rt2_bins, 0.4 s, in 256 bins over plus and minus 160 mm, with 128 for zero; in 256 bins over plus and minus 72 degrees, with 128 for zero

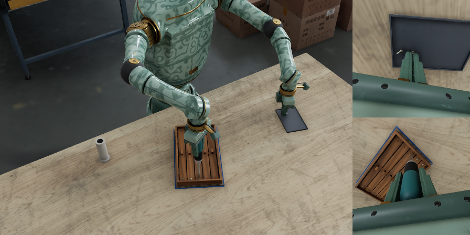R 599 -422 194, 1 1 -100, 24 -97 0, 31. L 613 115 15, -1 -1 -100, 74 -68 0, 2. Base. Camera 1344 -1165 1374, -54 47 -69, 69 72 -5

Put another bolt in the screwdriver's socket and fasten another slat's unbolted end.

0 128 128 128 128 128 128 255 128 128 128 128 128 128 249 128 128 128
